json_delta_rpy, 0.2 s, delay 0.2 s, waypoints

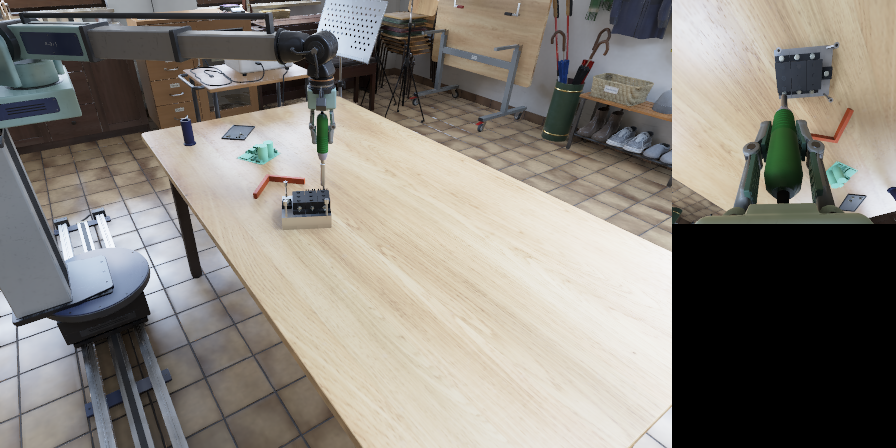R 679 -761 986, 0 0 -100, -88 48 0, 31. Base. Camera 128 -1711 1428, 44 71 -55, 85 -53 1

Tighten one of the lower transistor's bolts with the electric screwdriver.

{"arm": {"position": {"x": -0.3, "y": 1.1, "z": -10.1}, "rotation": {"roll": -0.1, "pitch": 0.0, "yaw": 0.0}, "grip": 0.00}, "base": {"forward": -0.1, "left": 0.3, "turn_left": 0.0}}
